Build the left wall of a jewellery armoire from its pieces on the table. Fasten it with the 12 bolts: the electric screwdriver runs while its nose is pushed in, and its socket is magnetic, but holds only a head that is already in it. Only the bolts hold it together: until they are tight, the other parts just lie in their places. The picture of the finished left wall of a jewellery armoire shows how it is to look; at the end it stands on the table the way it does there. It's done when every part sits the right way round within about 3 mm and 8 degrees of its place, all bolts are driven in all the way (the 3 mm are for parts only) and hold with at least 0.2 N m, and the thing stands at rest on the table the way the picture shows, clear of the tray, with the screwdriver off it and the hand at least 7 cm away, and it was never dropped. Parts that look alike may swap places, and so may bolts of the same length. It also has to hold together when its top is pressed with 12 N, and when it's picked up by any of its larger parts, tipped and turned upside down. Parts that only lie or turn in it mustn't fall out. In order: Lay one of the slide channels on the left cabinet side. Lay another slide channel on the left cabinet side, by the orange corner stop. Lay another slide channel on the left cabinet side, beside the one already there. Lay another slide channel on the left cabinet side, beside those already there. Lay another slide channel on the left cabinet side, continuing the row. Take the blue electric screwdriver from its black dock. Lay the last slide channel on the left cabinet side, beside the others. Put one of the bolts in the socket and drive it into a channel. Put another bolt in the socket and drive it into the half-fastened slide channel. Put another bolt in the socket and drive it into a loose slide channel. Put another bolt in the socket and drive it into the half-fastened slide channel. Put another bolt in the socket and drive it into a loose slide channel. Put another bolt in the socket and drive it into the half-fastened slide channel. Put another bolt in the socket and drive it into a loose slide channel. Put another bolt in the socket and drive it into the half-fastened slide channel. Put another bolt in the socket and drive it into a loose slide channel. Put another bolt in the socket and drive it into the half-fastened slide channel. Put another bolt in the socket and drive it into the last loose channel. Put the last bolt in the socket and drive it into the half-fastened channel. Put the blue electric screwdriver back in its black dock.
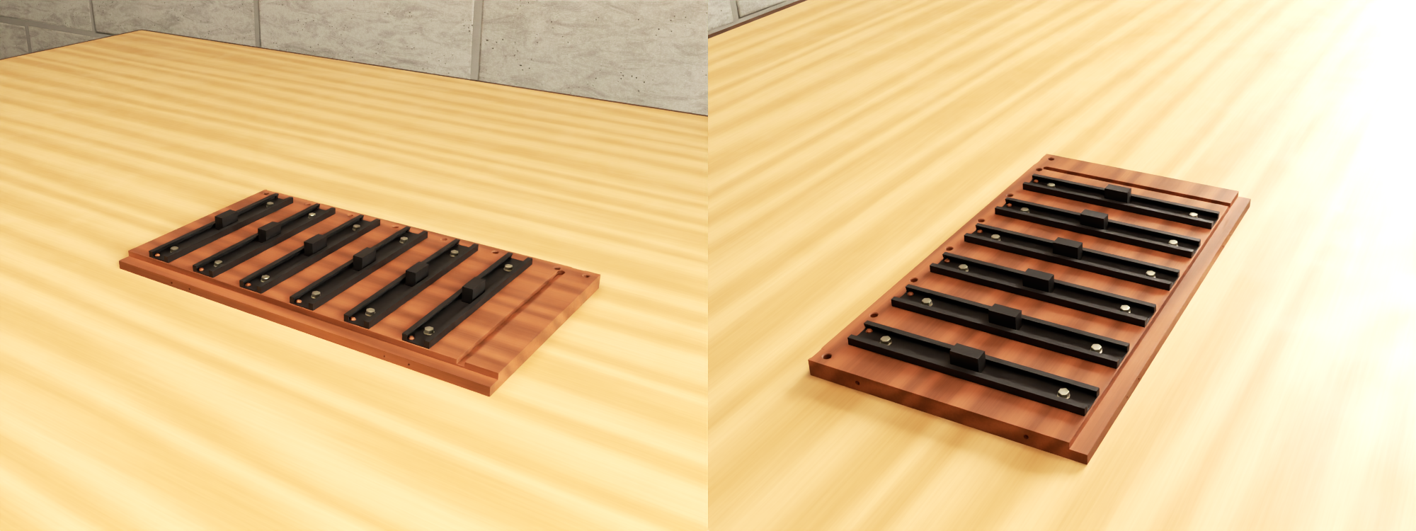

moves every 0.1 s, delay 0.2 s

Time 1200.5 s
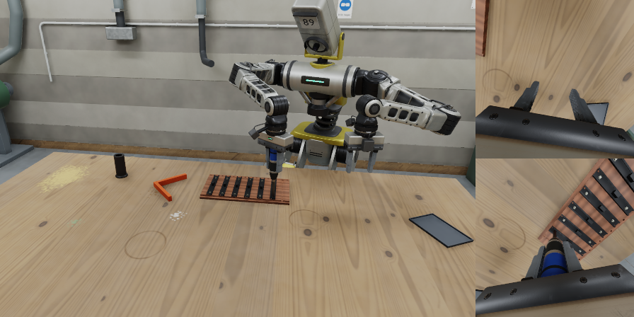C524 R531629512501600500430501572032e504563578 L600627506500600499600500503060e668588523

hold
hold
hold
hold
hold
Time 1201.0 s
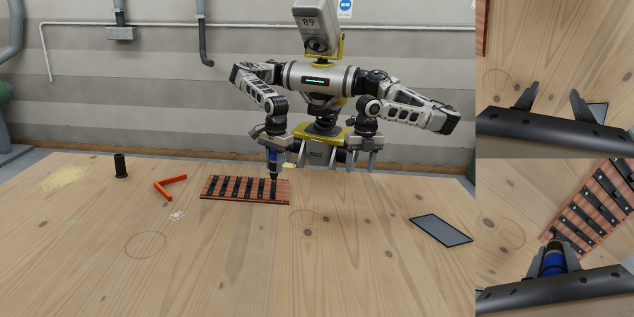C524 R531629512501600500430501572032e504563578 L600627506500600499600500503060e668588523

hold
hold
hold
hold
hold
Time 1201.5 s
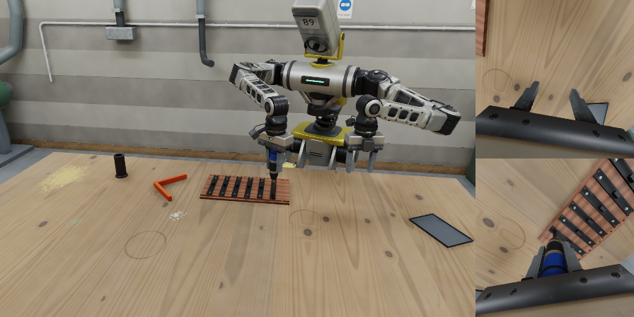C524 R531629512501600500430501571032e504563578 L600627506500600499600500503060e668588523

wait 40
R500503500
R500502502497500501500
R500501505494500502500
R500501509490500502500e479486515
R500502513486500502500
R501503515483501503500
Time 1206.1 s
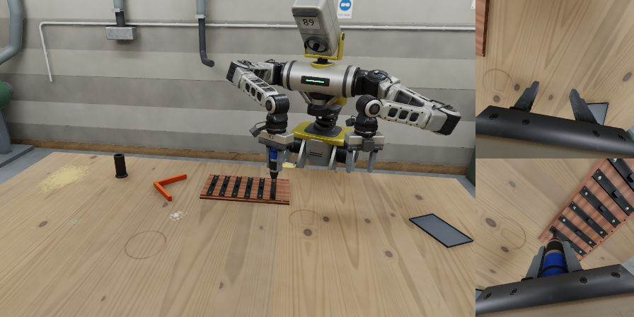C524 R531629514500600495430504571032e502562580 L600627506500600499600500503060e668588523

R501505516483501503500
R501504515484500503500
R501504515485500502500
R501500512489499502500e492491512
R501494509495498501500
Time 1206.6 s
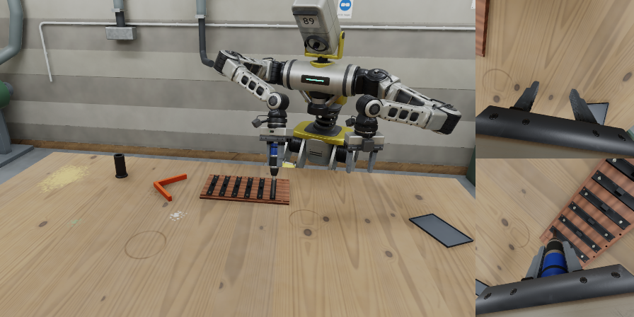C524 R532630522496593464430523567032e490554591 L600627506500600499600500503060e668588523

R501486507505495501500 L500500500
R500478506516492500500
R501473506523489500500
R503472506526486500500
R503477506523487499500
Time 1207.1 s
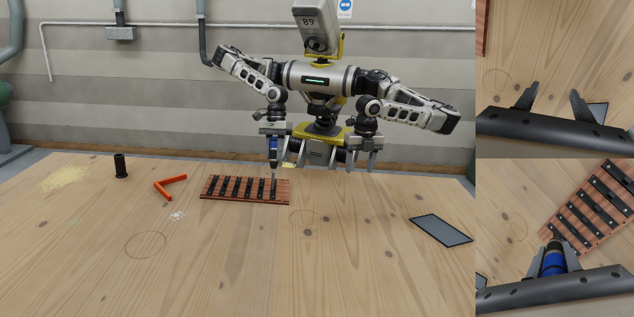C524 R532624526498596471424517562032e488550594 L600627506500600499600500503060e668588523

R502484505516491499500
R501492503508496500500
hold
R500499500
hold
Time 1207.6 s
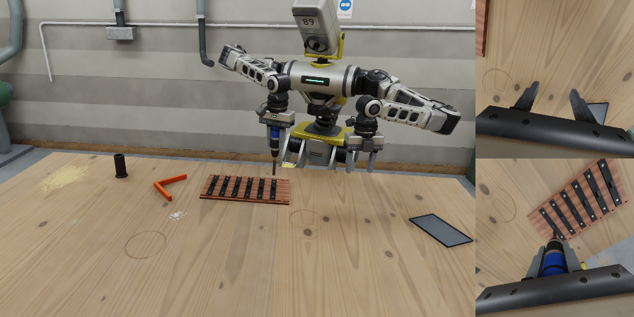C524 R533615528500600500414500552032e495549589 L600627506500600499600500503060e668588523

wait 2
L499500500 B499500497
R497499502500501500500 L496500500500501500500 B496500489
R492499506500502499500 L490500500500502500500 B493500477
R486499510500504499500 L484500501500504500500 B489500466
R484499511500505500500 L480499501500505500500 B486501456
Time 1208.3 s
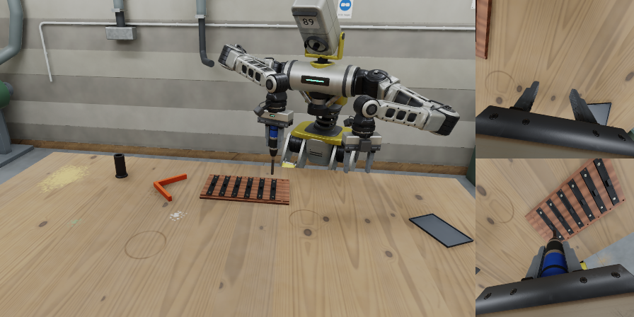C524 R531615531500600500416500554032e494549591 L596628506500600500600500500060e666588522

R485499512500505500500 L479499502500505500500 B483501446
R486499513500504500500 L481500503500504500500 B480501438
R487499513500504500500 L482500504500504500500 B478501431
R490499512500504501500 L485499504499504500500 B476502426
R493499510500503501500 L488500504499503500500 B475502422
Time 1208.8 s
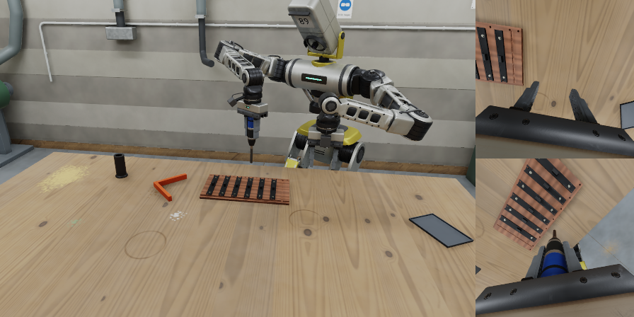C524 R512615559501600500434501575032e489548622 L569628517500600500596500474060e642590516

R496499508500502500500 L492500504500502500500 B475502421
R497498506 L494500503 B475502420
R499499502 B475502421
L500500500 B476501424
R501499497 L503500498 B478501430
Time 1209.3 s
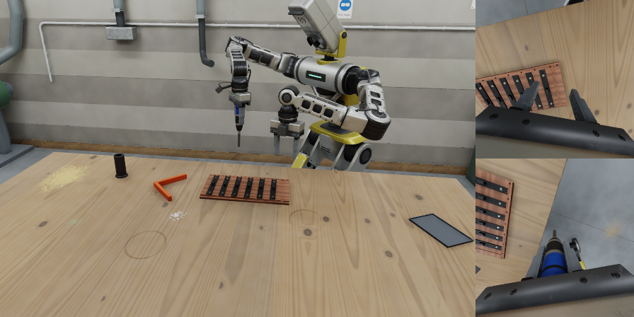C524 R502615600500600499462501592032e499548667 L542627542501600500582499443060e610591518

R502500493501499500500 L506500495500499501500 B480501436
R503500489501498500500 L509500492500498501500 B482501443
R504499486500497500500 L510500490500497500500 B484501452
R503499485500496500500 L511500488500496500500 B488501462
R503499482500495500500 L513500486500495500500 B491500473
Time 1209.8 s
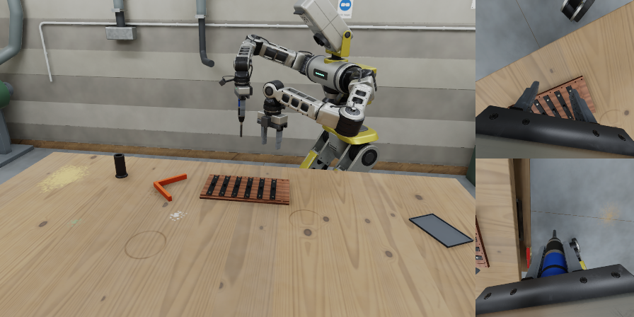C524 R506615628500600500483500599032e519548696 L532627563500600499568500427060e592590525

R502499480500495500500 L513501485501495500500 B495500485
R503499480500495500500 L514500485501495500500 B500500495
R503499481500496500500 L514500485500496500500 B509500500
R502500486500497500500 L510501489500497499500 B521500501
R500500493499498500500 L504501495500498499500 B534500500
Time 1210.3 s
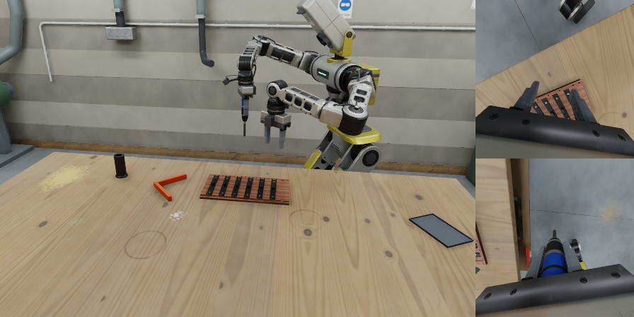C524 R509615627501600500481500598032e527549697 L536627562499600500569500428060e594589524

L501501498 B545500499
R499500499 B554500500
B560500500
B564500500
B566500500
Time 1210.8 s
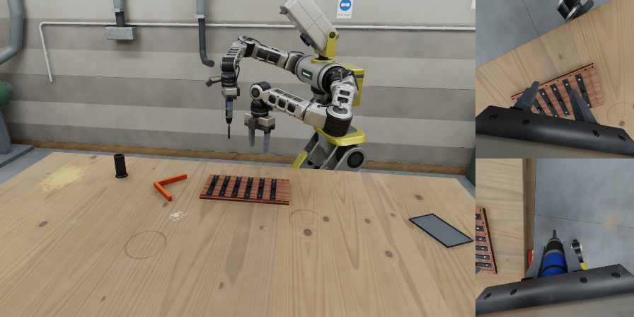C524 R488615619500600499479501598032e508549689 L517627555500600500571500430060e580588518

B565500500
B562500500
B556500500
B548500500
L501499500 B538500500
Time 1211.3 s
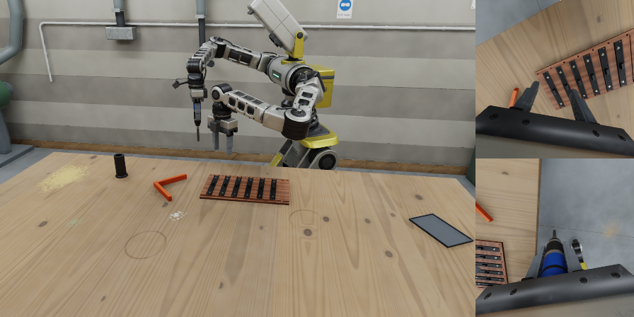C524 R454615611501600499479501598032e475549682 L484628547500600500571499430060e546588510

B526500500
B514500500
B504500502
R502498497500499501500 L503499498500499501500 B499500508
R502499493500498501500 L506500495500498500500 B499500517
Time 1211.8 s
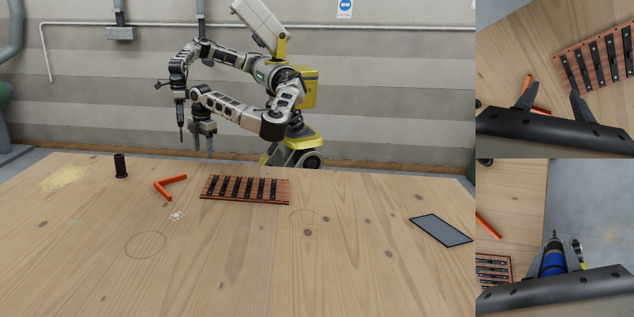C524 R439615608501600499479501598032e457550678 L469627544500600500571499430060e528588506

R503499487501497500500 L510500491500497500500 B500500527
R504499485501496500500 L512501489500496500500 B501500536
R505499484500496500500 L514500489500496500500 B501500544
R506499485499496500500 L514500490500496500500 B500500552
R506500486500496500500 L513500491500496500500 B500500559
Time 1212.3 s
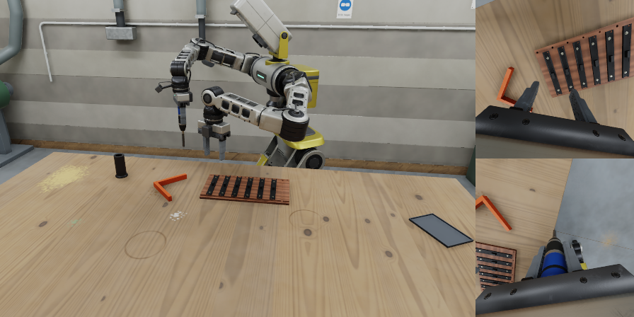C524 R444615593500600500465500594032e455550666 L482628534500600499580500440060e543587503

R507499487500496500500 L513500492500496500500 B500500566
R506499489500497500500 L512500494500497500500 B500500571
R506499491500497500500 L511500496500497500500 B500500575
R506499492 L510500497 B500500578
R506499494500498500500 L508500498500498500500 B500500581
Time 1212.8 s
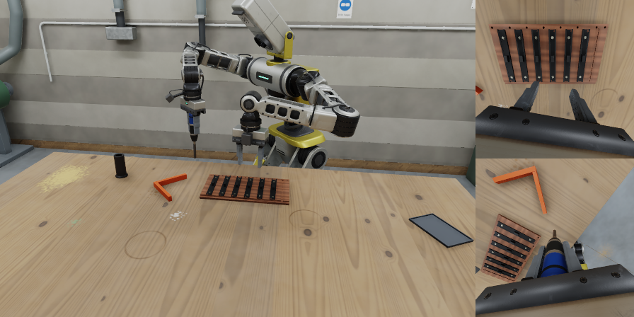C524 R461615563501600500439500579032e453551637 L515627517500600499594500467060e581584505

R504499496 L507500499 B500500583
R503499497499499500500 L505499499500499500500 B500500584
R502499498 B500500583
R500499500 L500500500 B500500581
R498499501 L498500500 B499500577
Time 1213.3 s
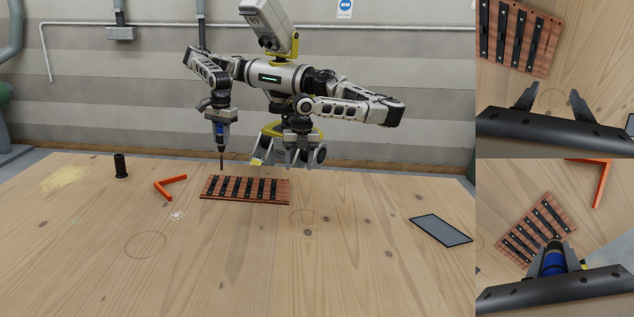C524 R489615536501600500416501555032e458552605 L555627511500600500600500500060e622582521

R496499502500501500500 L496500500500501500500 B499500573
R495499503 L494500499 B500500569
R493499504500502500500 L492500499500502500500 B500500564
R491499503500503500500 L490500498500502500500 B500500557
R489499504500503500500 L489500497500503500500 B500500549
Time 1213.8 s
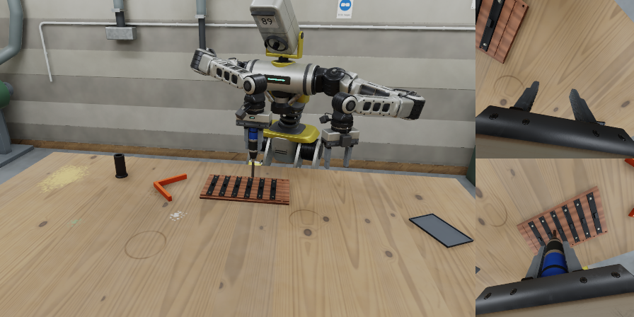C524 R516615523501600500405501531032e469552580 L586627516500600500597500526060e649583544

R487499504500503500500e491495506 L487500496500503499500 B500500541
R486499503500503500500 L486500495500504499500e488504488 B500500533
R486499504500504500500 L485499495500504500500 B500500524
R484499504500504500500 L484499494500504500500 B500500514
R483500504500504500500 L483501494500504500500
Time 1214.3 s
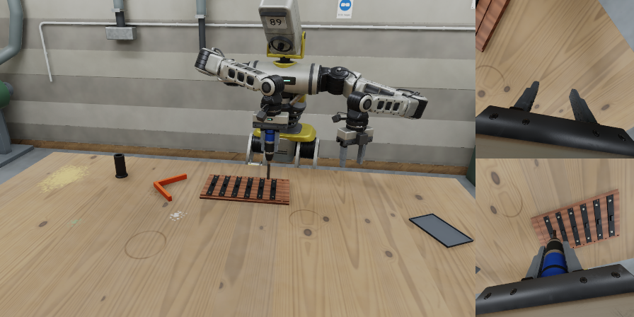C524 R527615520501600500402500521032e474550569 L598627520501600500594500535060e658586557

R484499504500504500500 L484500494500504500500
R489499504500503500500 L488500496500503500500
R494499502500502500500 L494500498
L498500500
R499499501 L499500500
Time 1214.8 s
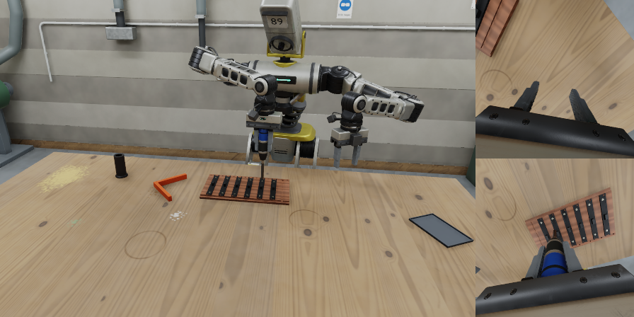C524 R522615522501600500404501526032e469548569 L592627518501600500595499531060e653588553

hold
hold
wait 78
R500497500
R500494500
R497489501500501500500
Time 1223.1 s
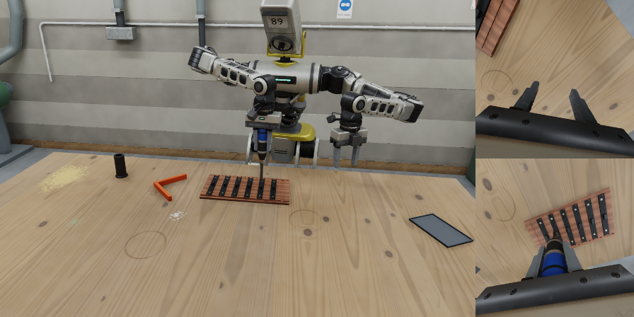C524 R521615522500600500404500527032e468548570 L592627518500600500595500531060e653588553

R492483502500502500500
R482482505500505500500
R471485508500509500500
R460490510500512500500
R454494512500514500500
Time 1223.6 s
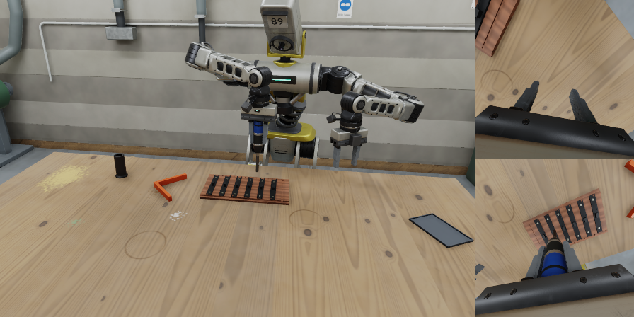C524 R516608523500600500405500532032e465545572 L592628518500600500595500531060e653588553

R451496514500515500500
R450497514500515500500
R450497514501515500500
R451497514501515500500e474500529
R451497514500515500500
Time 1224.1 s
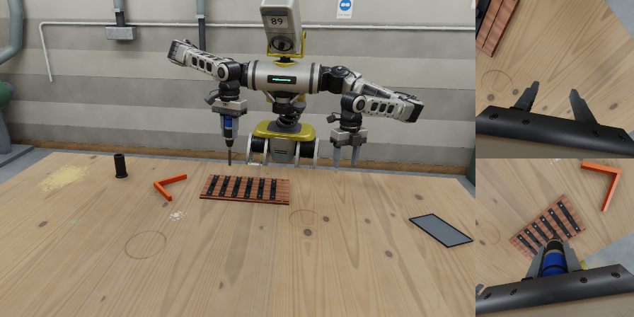C524 R491606530501600499417501556032e448544585 L592627518500600500595500531060e653588553

R451497514500515500500
R450497514500515501500
R450497515501515501500
R451496514500515500500
R451496514500515500500e487505527
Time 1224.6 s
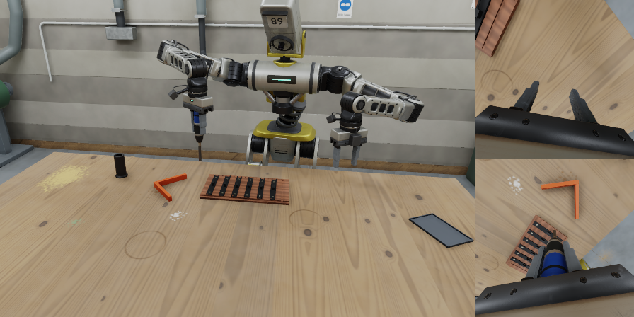C524 R464605537501600499435501576032e434546601 L591628518500600500595500531060e653588553

R450497514500515500500
R450497514500514500500
R450497514501514500500
R450496514501515501500
R450496514500515501500
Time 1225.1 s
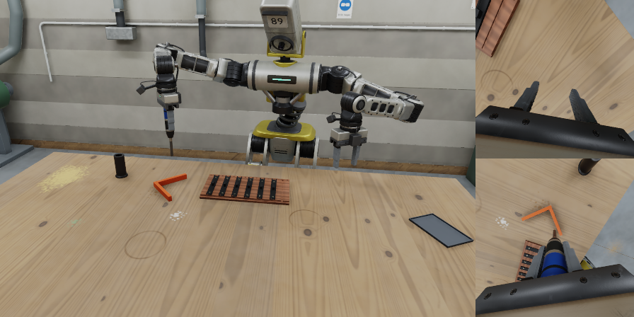C524 R438604544501600499458501591032e427550615 L591627518500600500595500531060e653588553

R450497514500515501500
R450497515500515500500e498502509
R451496514500515500500
R451496513500515500500
R452498513500515501500
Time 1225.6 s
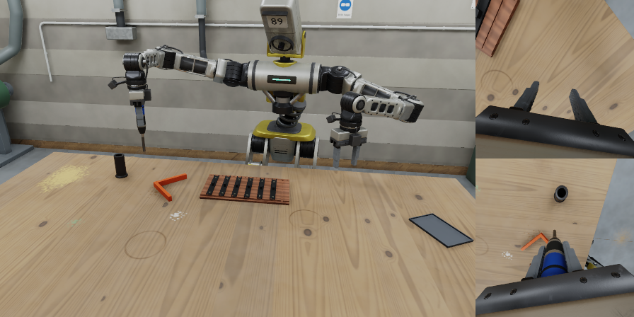C524 R411602552501600500485500599032e424554622 L592628518500600500595500531060e653588553

R457501512500513501500
R466506509500510501500
R478513505500507501500
R488521502
R495525501500501500500
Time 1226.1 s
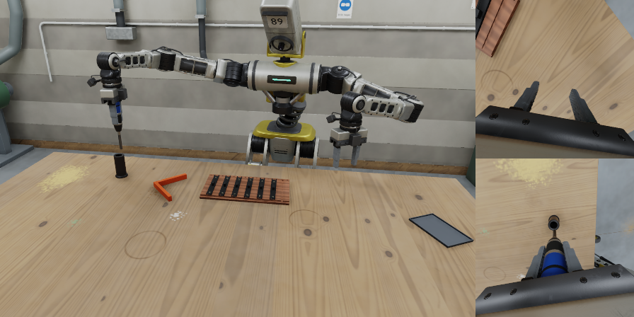C524 R388604558501600499509500600032e424555620 L591627518500600500595500531060e653588553

R499527500
R500527499
R500526499
R501522499
R501517500
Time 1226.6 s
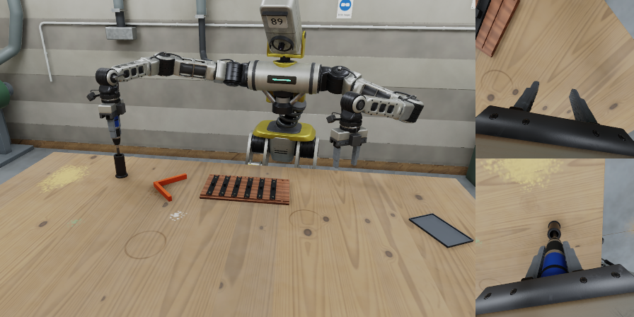C524 R386618558501600500511500599032e423560620 L591627518500600500595500531060e653588553

R500514500
R500512500
R500510500
R500508500
R500506500
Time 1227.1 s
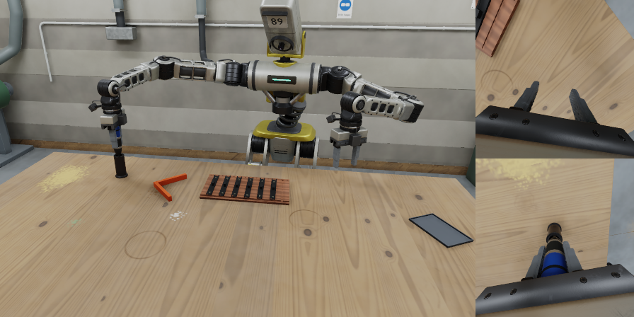C524 R386627558501600500511500599032e423563620 L591627518500600500595500531060e653588553

R500504500
R500502500
hold
hold
hold
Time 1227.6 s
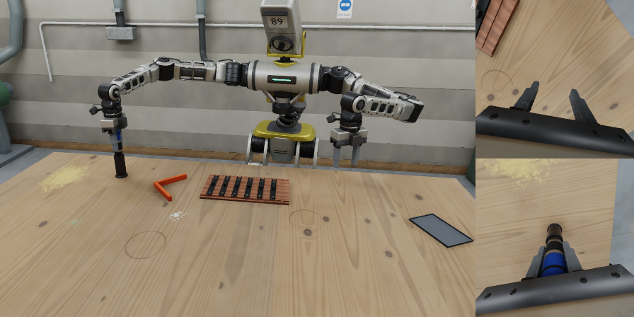C524 R386630558501600499511501599032e423564619 L592627518500600500595500531060e653588553

hold
hold
hold
R500500501500500500524
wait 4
R500496499
R500491499
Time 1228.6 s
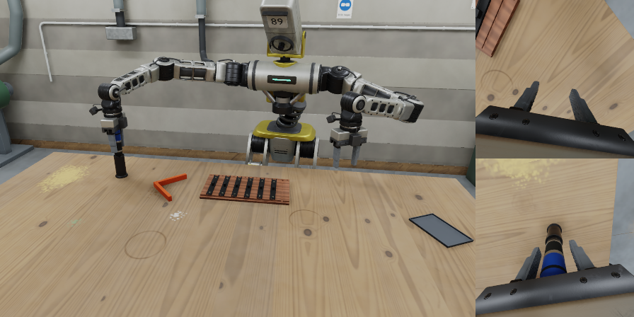C524 R386630558501600499511501599056e423565620 L592627518500600500595500531060e653588553

R500482500
R501473501
R501465501
R500461500
R499463499
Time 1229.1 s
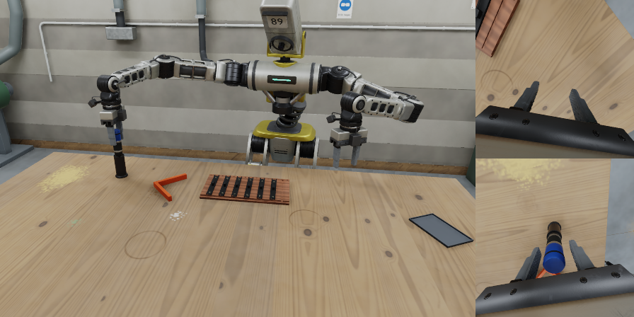C524 R387621558501600499510501599056e423562620 L592627518500600500595500531060e653588553

R500467499501500500500
R500475499
R500483499
R500492500
hold
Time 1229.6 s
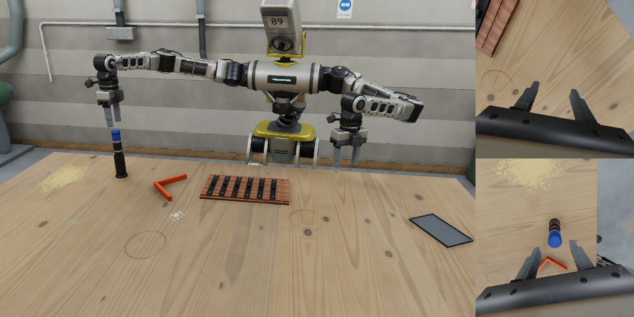C524 R386604558501600500511500599056e424557619 L592628518500600500595500531060e653588553

hold
hold
hold
hold
hold
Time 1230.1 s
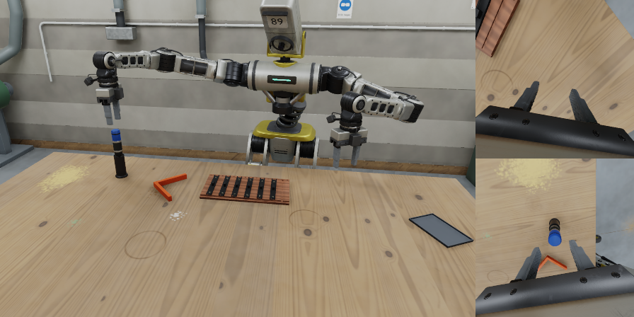C524 R386602558501600500511500599056e425556618 L592627518500600500595500531060e653588553

hold
hold
hold
hold
hold
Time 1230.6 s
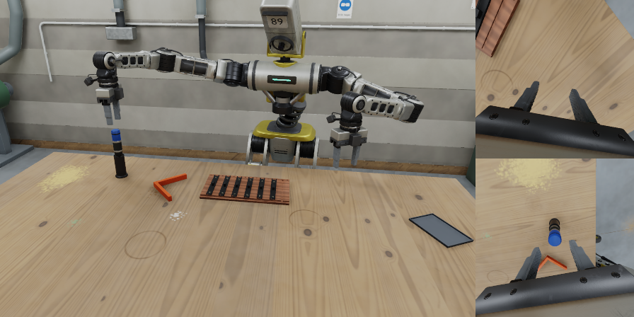C524 R386602558501600500511500599056e425556618 L592627518500600500595500531060e653588553

done
